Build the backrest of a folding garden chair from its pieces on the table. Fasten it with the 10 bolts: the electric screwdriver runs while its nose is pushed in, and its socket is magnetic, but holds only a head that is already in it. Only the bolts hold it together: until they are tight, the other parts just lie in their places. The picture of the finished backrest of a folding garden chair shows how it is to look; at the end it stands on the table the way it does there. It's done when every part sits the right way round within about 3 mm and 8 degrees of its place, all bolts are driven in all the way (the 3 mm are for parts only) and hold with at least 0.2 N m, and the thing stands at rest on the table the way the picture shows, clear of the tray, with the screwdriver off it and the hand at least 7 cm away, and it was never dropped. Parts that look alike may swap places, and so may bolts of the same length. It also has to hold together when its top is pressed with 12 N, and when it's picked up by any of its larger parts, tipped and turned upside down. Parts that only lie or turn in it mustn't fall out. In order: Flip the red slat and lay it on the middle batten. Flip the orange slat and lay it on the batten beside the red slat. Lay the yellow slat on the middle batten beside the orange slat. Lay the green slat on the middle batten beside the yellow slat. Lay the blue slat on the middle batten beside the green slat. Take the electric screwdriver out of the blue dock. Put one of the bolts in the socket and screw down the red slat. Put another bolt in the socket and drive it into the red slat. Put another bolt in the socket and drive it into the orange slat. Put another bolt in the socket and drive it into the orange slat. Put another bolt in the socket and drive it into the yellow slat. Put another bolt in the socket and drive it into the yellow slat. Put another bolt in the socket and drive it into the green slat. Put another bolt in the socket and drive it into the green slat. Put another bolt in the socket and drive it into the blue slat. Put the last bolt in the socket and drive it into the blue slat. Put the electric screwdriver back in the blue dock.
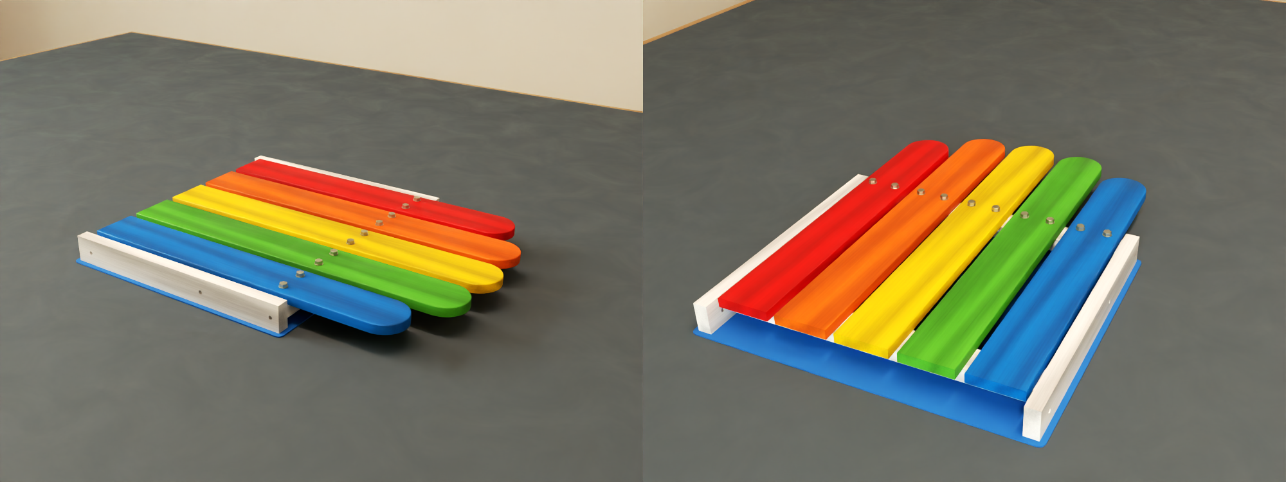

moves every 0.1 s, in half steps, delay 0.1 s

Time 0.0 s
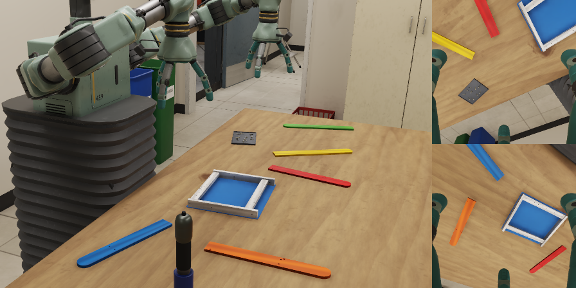C520 R481578556500600500538500593142t500418647i571541647m429541647e436542508 L545578653500600500462500407142t500582647i571459647m429459647e507537709

R497498500 L497498500
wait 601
L499500504t500495500i496503500m504503500
L502506514500498500500
L509518526500496500500t500489500i491505500m509505500
L516532543500494500500t500495501i493504502m507504502
L523544558500490500500t500488503i483509504m517509504
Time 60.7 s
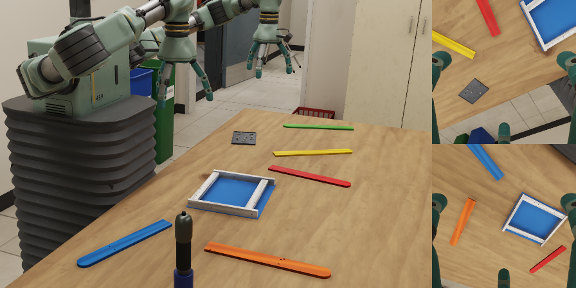C520 R481578556500600500538500593142t500418647i571541647m429541647e436542508 L546580655499600500464500407131t500573647i564463647m436463647e507539712

L531554571500488500500t500479502i472516502m528516502
L533562578500486500500i474515501m526515501
L534568583501486498500t500479499i474515497m526515497
L534572583501486498500t500482496i480512492m520512492
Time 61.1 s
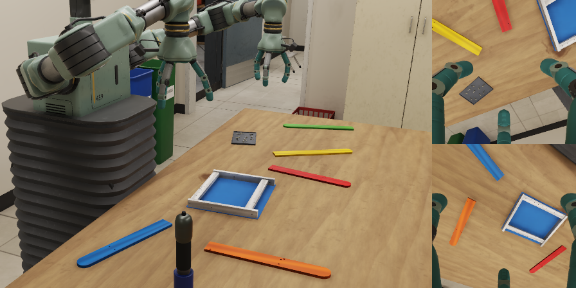C520 R481578556500600500538500593142t500418647i571541647m429541647e436542508 L552591668499600500471500404077t500553649i537478650m463478650e505547721

L534574583501488498500t500482495i485509492m515509492
L535576582500488500500t500487495
L535576582500488500500t500510501i519489503m481489503
L534578580500486500500t500509501i517490503m483490503
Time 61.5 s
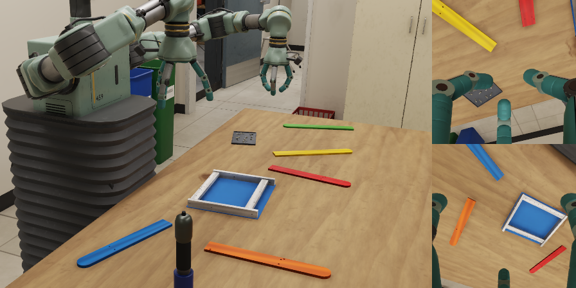C520 R481578556500600500538500593142t500418647i571541647m429541647e436542508 L559605683499600500479500402037t500533644i520489642m480489642e504555728

L530582578500486497500t500508501
L527584576500488497500t500496494i500500494m500500494
L525584575501488498500
L527584573501488498500t500498500i497501500m503501500
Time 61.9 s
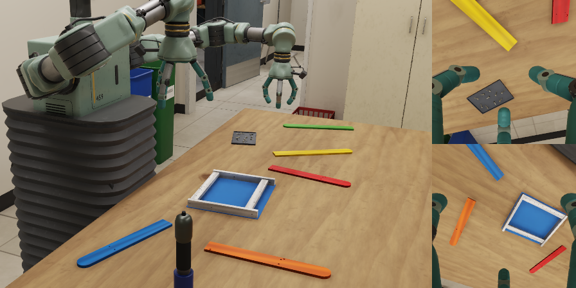C520 R481578556500600500538500593142t500418647i571541647m429541647e436542508 L565620697500600500486500401063t500540643i534480643m466480643e502563732

L528586571501488498500t500493498i491505497m509505497
L529588570501490498500t500489496i486508495m514508495
L528590567501490498500t500489495
L526586563501490498500t500505499i507496500m493496500
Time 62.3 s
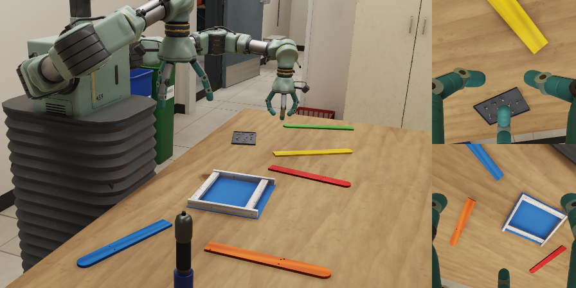C520 R481578557500600500538500593142t500418647i571541647m429541647e436542508 L570636710499600500494500400041t500531639i524486638m476486638e503571732

L522574555500490500500
L518558544500492497500
L512540531
L507526522501496498500
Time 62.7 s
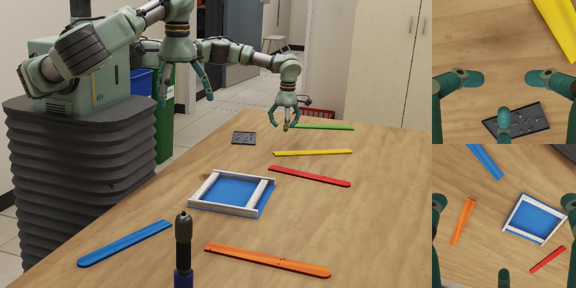C520 R481578556500600500538500593142t500418647i571541647m429541647e435542508 L575650720499600500499500400058t500538639i532482639m468482639e505578729

Lt500502501
Lt500500501
Lt500499500
Lt500499499
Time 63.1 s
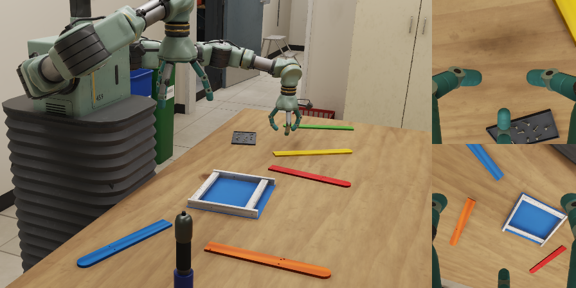C520 R481578556500600500538500593142t500418647i571541647m429541647e435542508 L576653722500600500501500400060t500538640i533481639m467481639e506579727

hold
Lt500501500
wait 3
B498501493
B495502481
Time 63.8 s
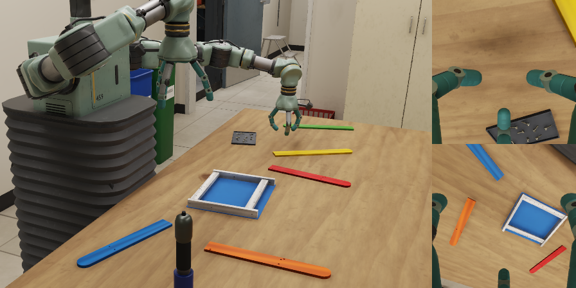C520 R480578556500600500538500592142t500418647i571541647m429541647e435542508 L576653721500600500500500400060t500538640i533481639m467481639e506579727

B491503466
B487504452
B484505440
B482507431
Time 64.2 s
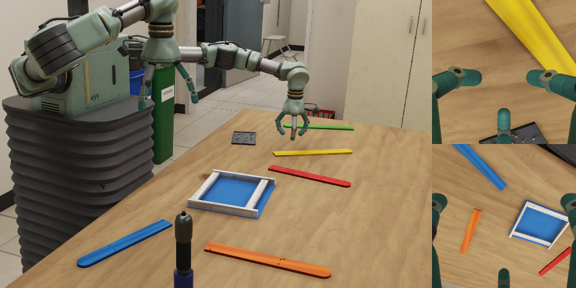C520 R466578550500600500550500587142t500418647i571541647m429541647e414542508 L582653701500600500487500401060t500538640i533481639m467481639e513579716

B481507426
B480508424
B481507425
B482507429
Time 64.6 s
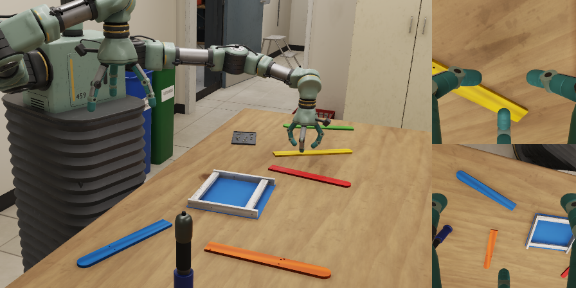C520 R440578543500600500567500574142t500418647i571541647m429541647e381542513 L586652667500600500466500406060t500538640i533481639m467481639e522579695

B484506437
B486505447
B489504460
B493502475
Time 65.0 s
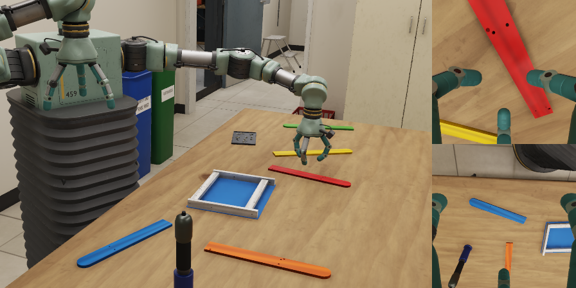C520 R421578542500600500578500563142t500418647i571541647m429541647e358542522 L584652641500600501452500412060t500538640i533481639m467481639e526579679

B497501490
hold
hold
hold
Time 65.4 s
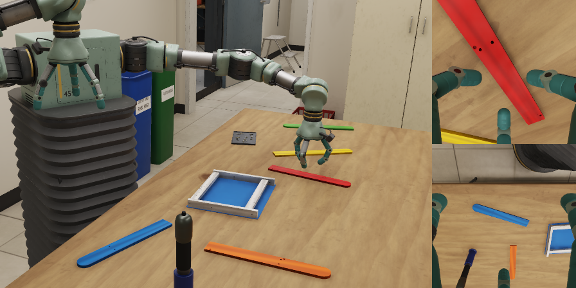C520 R419578542500600500579500561142t500418647i571541647m429541647e356542523 L584653638500600501450500413060t500538640i533481639m467481639e526579677

hold
hold
hold
hold
